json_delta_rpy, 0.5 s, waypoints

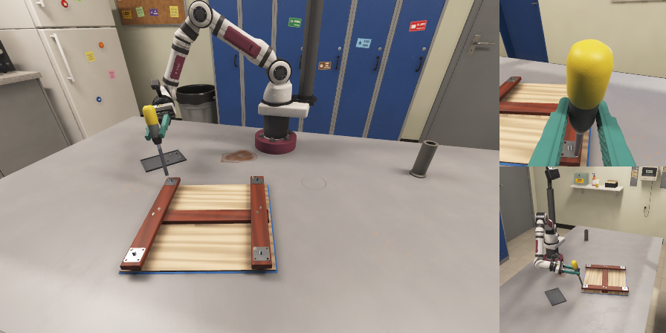R 356 -286 168, 89 38 -24, 36 -93 -13, 29. Camera 867 158 434, -81 -26 -52, -29 96 -2

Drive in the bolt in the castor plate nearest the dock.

{"arm": {"position": {"x": -1.1, "y": -1.9, "z": -0.9}, "rotation": {"roll": 0.8, "pitch": -0.5, "yaw": -0.2}, "grip": 0.00}}
